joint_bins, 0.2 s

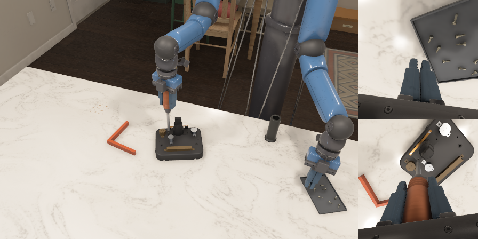R joints -22 22 78 0 -99 8, 534 -28 953, 1 0 -100, -25 97 0, 32. L joints 52 -3 83 13 -69 -30, 342 478 811, 28 3 -96, -42 90 -9, 6. Torso joints 816. Base. Camera 1082 658 1674, -49 -55 -68, -75 66 0

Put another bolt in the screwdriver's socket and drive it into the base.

128 128 128 128 128 128 0 131 133 119 116 131 111 21 128 128 128 128
